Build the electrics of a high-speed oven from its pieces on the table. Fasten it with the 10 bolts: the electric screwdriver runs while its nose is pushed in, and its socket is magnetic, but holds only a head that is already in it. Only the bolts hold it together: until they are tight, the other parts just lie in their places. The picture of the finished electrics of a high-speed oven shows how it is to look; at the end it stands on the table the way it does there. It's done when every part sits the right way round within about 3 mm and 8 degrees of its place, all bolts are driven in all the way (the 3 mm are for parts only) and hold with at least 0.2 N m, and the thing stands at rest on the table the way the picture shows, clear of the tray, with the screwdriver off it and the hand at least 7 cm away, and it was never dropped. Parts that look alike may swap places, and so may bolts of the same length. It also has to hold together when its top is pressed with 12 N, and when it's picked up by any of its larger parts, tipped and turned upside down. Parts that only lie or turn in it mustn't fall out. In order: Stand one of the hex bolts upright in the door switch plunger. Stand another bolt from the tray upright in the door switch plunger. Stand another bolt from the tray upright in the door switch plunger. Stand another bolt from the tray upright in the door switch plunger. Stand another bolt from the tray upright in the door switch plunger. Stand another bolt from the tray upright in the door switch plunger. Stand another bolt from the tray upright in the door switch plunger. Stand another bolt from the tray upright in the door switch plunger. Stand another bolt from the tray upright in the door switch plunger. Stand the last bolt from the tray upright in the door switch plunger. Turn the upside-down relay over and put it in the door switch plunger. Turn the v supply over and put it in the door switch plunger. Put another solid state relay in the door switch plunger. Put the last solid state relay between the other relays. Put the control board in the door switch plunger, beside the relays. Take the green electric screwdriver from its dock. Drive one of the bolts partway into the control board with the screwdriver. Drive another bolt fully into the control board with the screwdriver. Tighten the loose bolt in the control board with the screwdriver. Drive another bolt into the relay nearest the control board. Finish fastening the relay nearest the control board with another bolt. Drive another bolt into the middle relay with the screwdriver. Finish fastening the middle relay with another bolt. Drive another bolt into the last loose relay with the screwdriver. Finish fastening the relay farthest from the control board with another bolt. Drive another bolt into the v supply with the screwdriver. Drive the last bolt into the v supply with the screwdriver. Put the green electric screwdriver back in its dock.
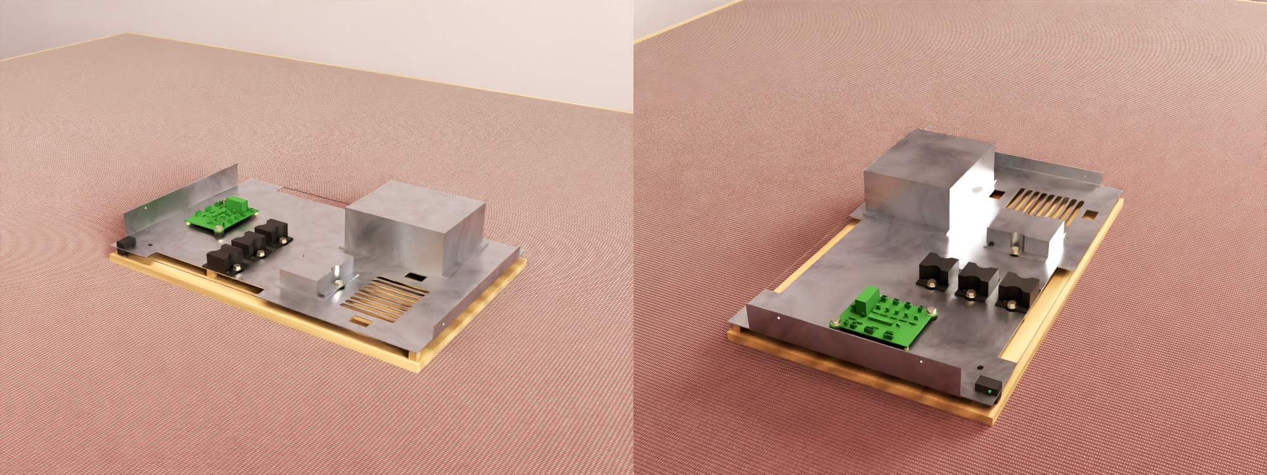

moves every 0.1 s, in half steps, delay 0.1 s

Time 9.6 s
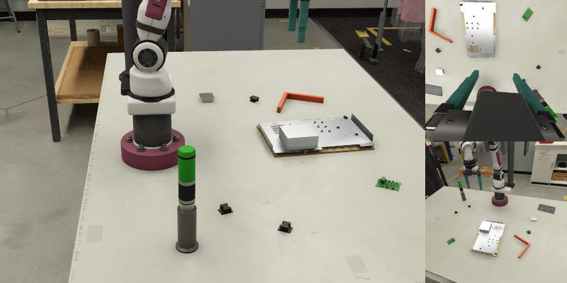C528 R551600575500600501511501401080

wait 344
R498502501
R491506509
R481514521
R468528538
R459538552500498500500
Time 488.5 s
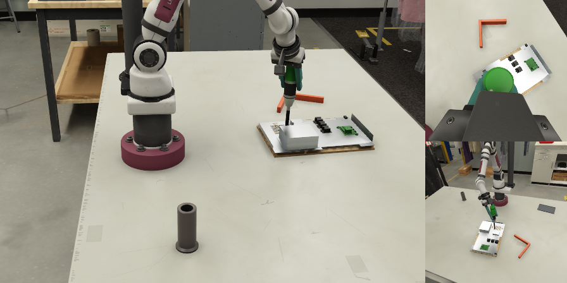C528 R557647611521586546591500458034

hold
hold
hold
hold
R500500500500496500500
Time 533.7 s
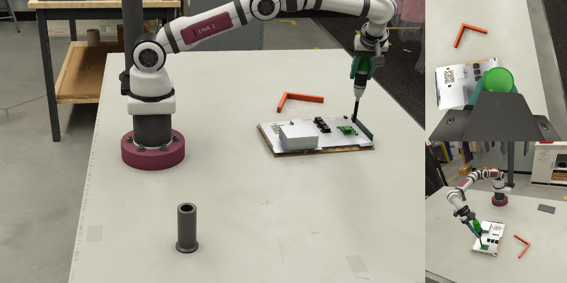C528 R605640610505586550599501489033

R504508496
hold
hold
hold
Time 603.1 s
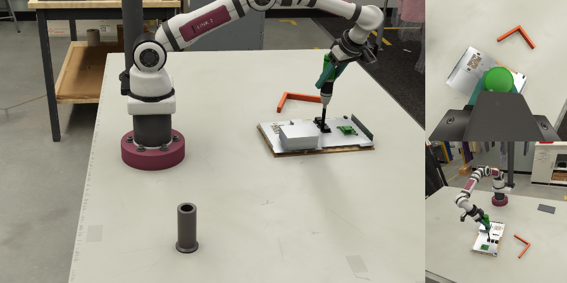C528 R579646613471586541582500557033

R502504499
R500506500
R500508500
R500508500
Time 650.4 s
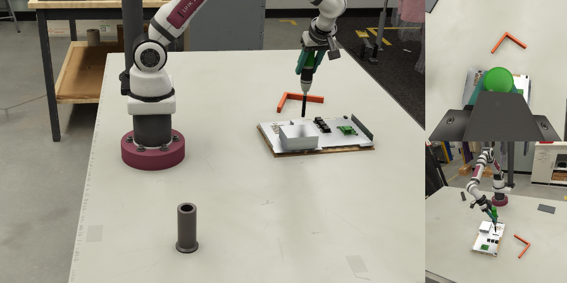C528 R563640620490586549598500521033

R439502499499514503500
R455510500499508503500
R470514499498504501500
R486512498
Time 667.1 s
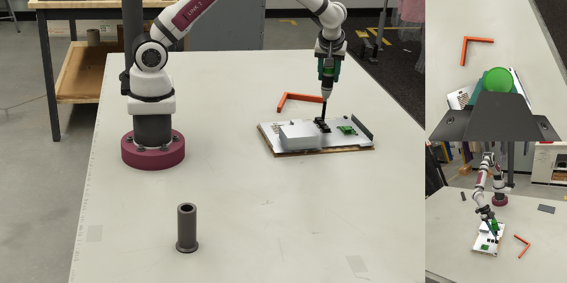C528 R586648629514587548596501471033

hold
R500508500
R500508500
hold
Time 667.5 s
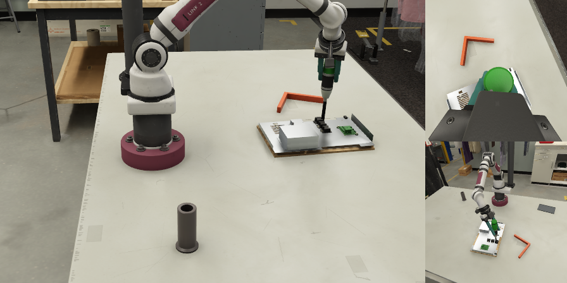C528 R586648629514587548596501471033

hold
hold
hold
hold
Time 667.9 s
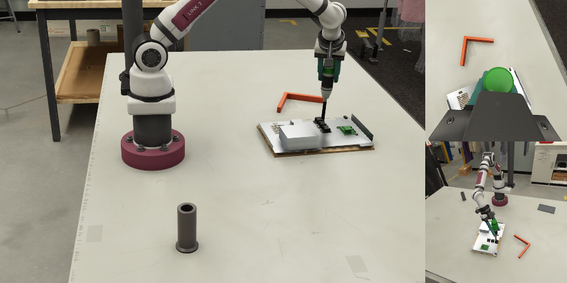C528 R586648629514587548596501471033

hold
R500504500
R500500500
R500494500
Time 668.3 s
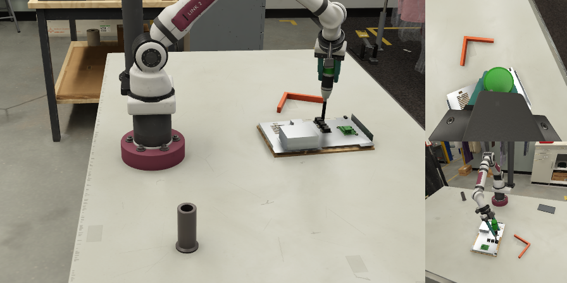C528 R586648629514587548596501471033

R500484500
R497472499500498500500
R491460496500496500500
R478460487500492500500
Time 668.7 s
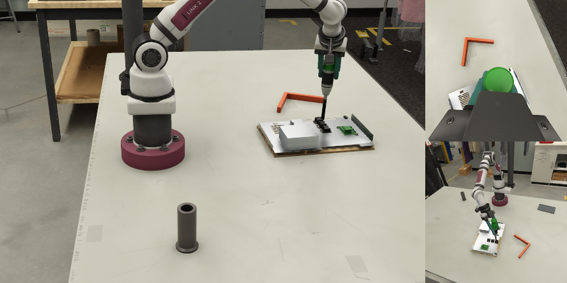C528 R586643629514587548596500472033

R456468475500484500500
R437476464500480500500
R423486458501476502500
R419492454499474503500
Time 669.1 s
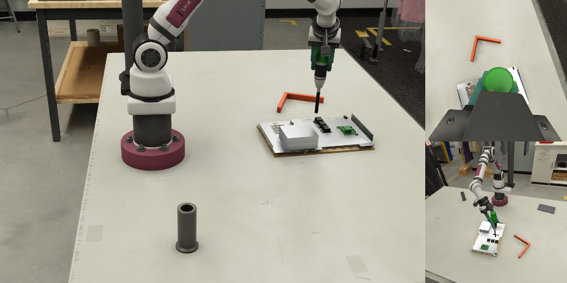C528 R575637623510586550598499482033

R416500453499474503500
R421508454499476503500
R434512462499480503500
R447516471499484503500
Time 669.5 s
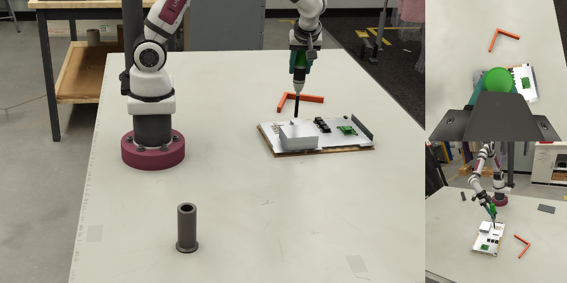C528 R558638613501586551600500500033

R464520482499490503500
R481520489
R490516494
R496508497
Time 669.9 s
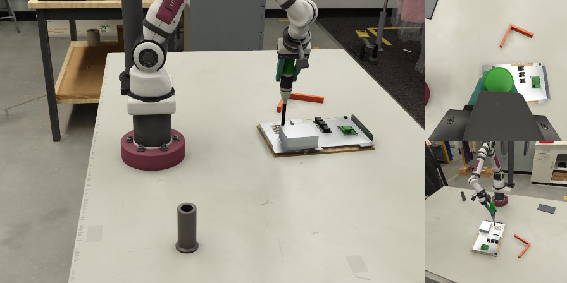C528 R552642609497586550600501505033

hold
hold
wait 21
R500502500
R501508497
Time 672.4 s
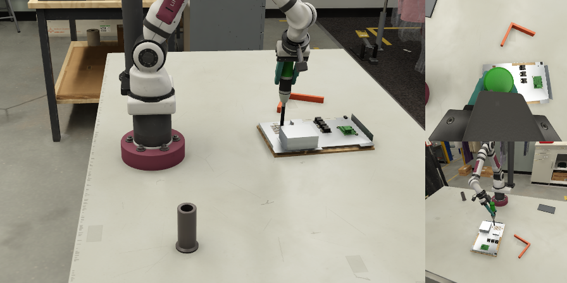C528 R552643609497586550600501505033

R501512497
R499512498
R500510500
R504506500
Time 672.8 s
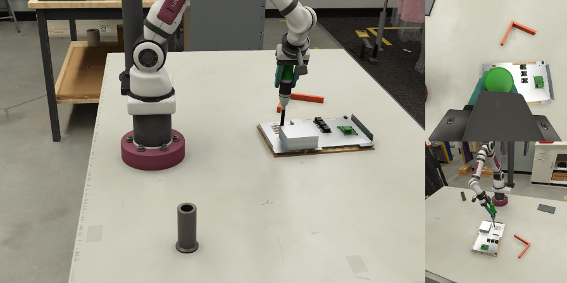C528 R552646609497586550600501506033

R504502498
R496500496
R493498499
R502498504
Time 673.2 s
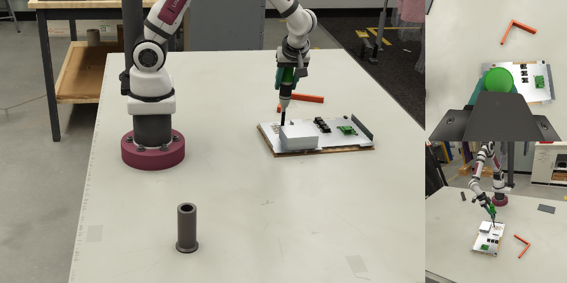C528 R551647609497586550600501505033

R504498504
R496500502
R493500499499494498500
R498500496500480500500
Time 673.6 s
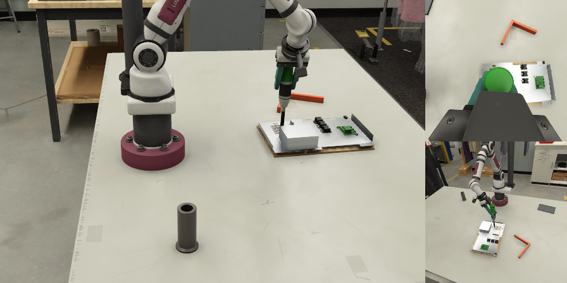C528 R551647609497587550600500506033

R501500497500470500500
R499500498500466500500
R496498497500466500500
R495500498499466498500
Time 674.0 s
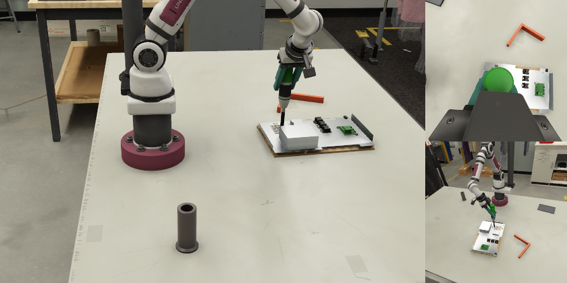C528 R551647609485586548596501528033

R496500500499474498500
R499498498500486500500
R499498498
hold
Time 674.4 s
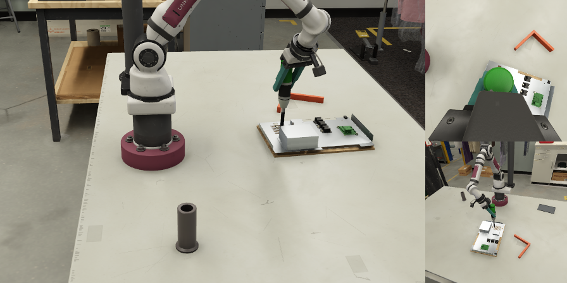C528 R550647609478586545590500543033

hold
hold
hold
hold
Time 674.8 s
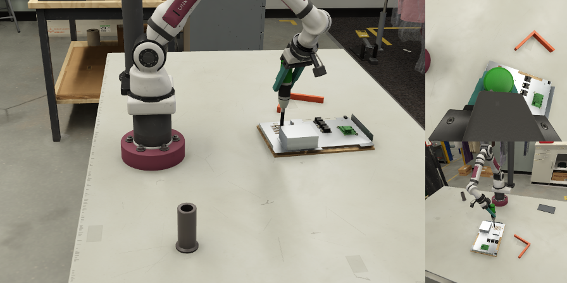C528 R550647609478586545590500543033

hold
hold
hold
hold
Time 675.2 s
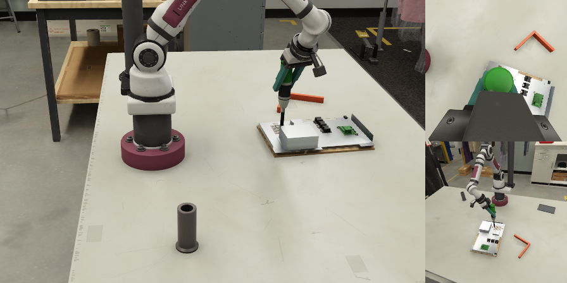C528 R550647609478586545590500543033

hold
hold
hold
hold
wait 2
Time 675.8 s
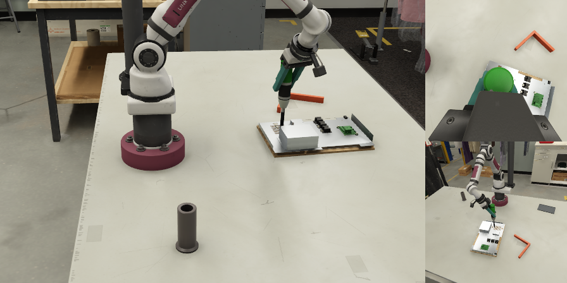C528 R550647609478586545590500543033

hold
hold
hold
hold
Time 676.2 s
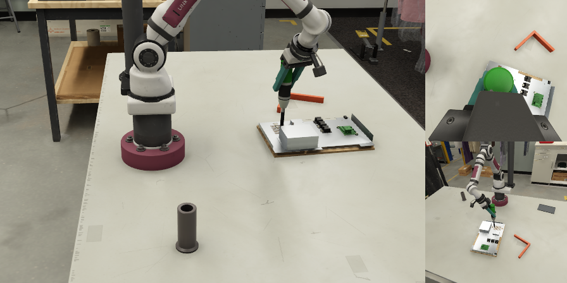C528 R550647609478586545590500543033

hold
R502496499
R502492499
R500484500
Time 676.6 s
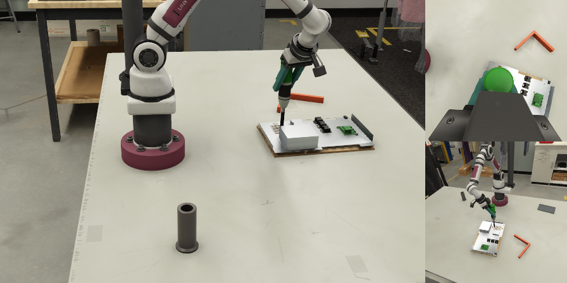C528 R550647609478586545590500543033

R500474500
R509470504
R522468513
R540472527
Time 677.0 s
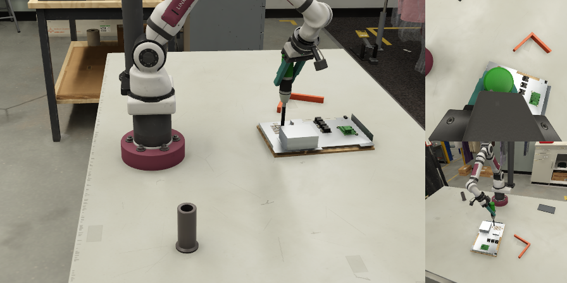C528 R551641609478587545590500543033

R558480540
R569490548
R573494551
R568498546501502497500
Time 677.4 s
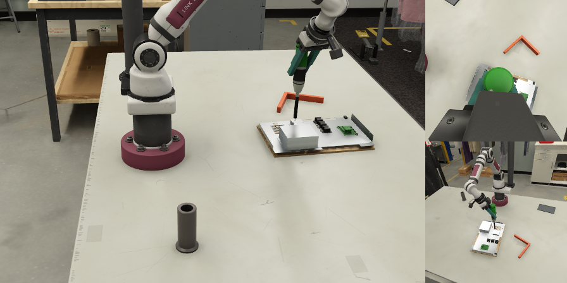C528 R564638618477587544590501543033

R560502544
R547508535
R533514521
R519514511
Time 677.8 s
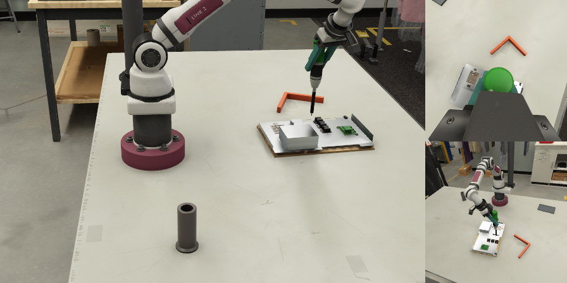C528 R575639626478587545590501543033

R509512504
R504506503
hold
hold
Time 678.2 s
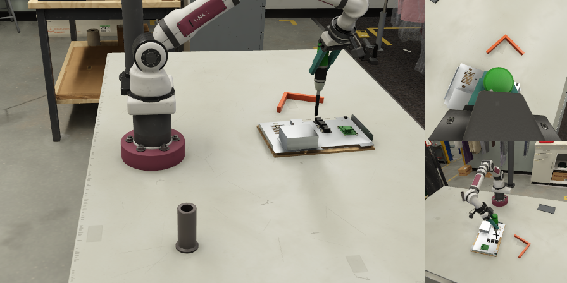C528 R577641628479587545591500543033

hold
hold
hold
hold
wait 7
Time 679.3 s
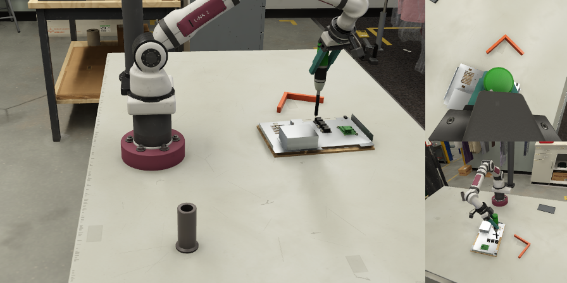C528 R577641628479587545591500543033

hold
hold
hold
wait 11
R500500500
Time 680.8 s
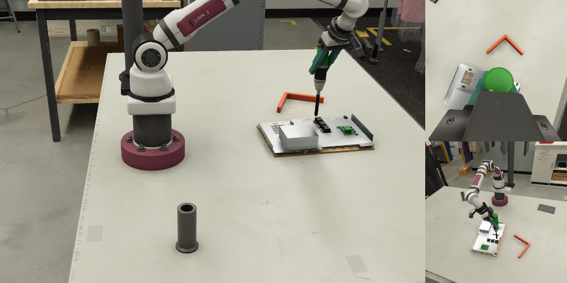C528 R577641628479587545591500543033

R500504500
R500510500
R499512498
R499512498
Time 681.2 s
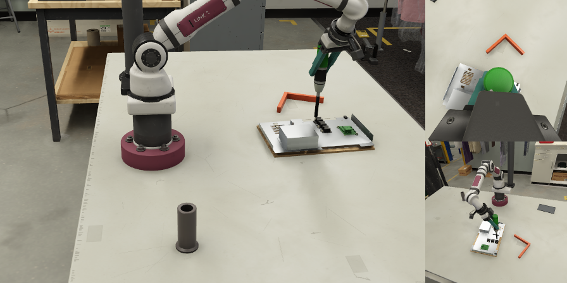C528 R577643628479587545591500543033

R500508500
R500504500
R500504500
R500504500
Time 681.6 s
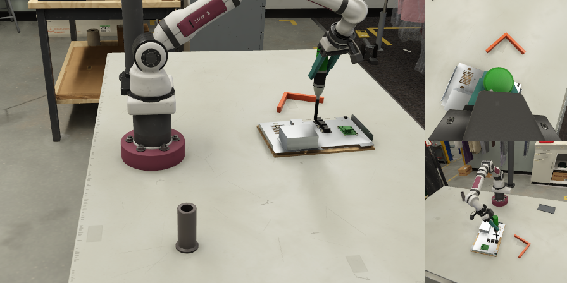C528 R577646628479587545591500543033

hold
R500500500
hold
hold
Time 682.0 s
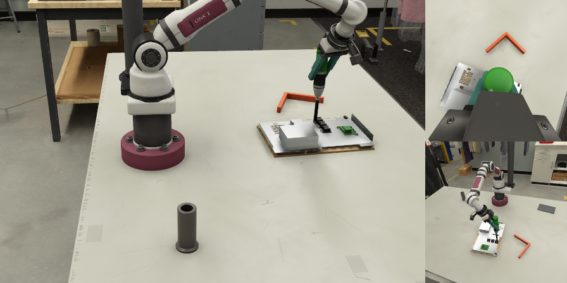C528 R577646628479587545591500543033

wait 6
R500500500
R500504500
R500506500
R500508500
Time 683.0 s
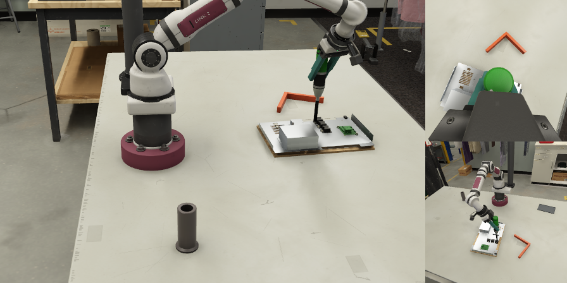C528 R577646628479587545591500542033

R500508500
R500508500
R500508500
hold
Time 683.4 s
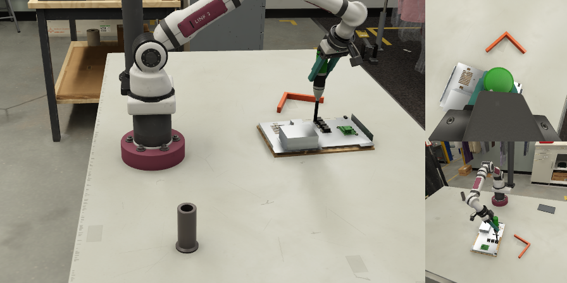C528 R577647628479587545591500542033

hold
R498508501
hold
R500506500
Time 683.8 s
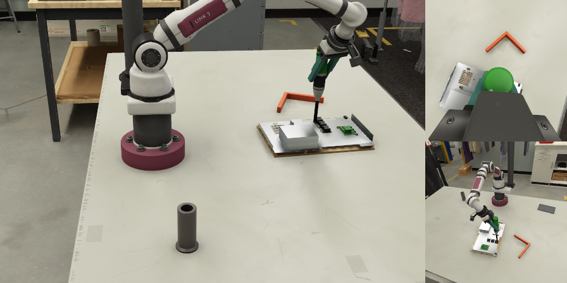C528 R577647628479587545591500542033

hold
hold
hold
R500508500
